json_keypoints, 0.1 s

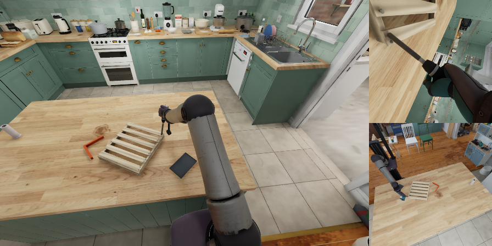R 787 151 148, 73 -44 -53, 44 89 -12, 0, tips 35 64 102, 20 38 68, 5 37 68, -9 33 63, -22 31 60. Base. Camera 24 143 807, 70 -9 -71, -13 -99 0
{"arm": {"points": [700.0, 203.7, 211.4, 783.0, 142.5, 149.1, 791.9, 160.3, 146.7], "thumb": [34.6, 63.7, 102.4], "index": [19.7, 37.9, 67.5], "middle": [5.4, 36.8, 67.6], "ring": [-9.0, 32.9, 62.7], "little": [-22.1, 31.3, 60.0]}, "base": [0.0, 0.0, 0.000]}

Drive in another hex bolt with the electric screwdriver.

{"arm": {"points": [703.7, 200.8, 217.6, 785.4, 140.9, 152.5, 794.3, 158.7, 150.3], "thumb": [34.4, 65.0, 102.3], "index": [20.2, 46.9, 58.6], "middle": [5.6, 44.7, 56.5], "ring": [-9.5, 43.1, 53.1], "little": [-21.9, 40.0, 48.3]}, "base": [-0.1, 0.0, 0.000]}
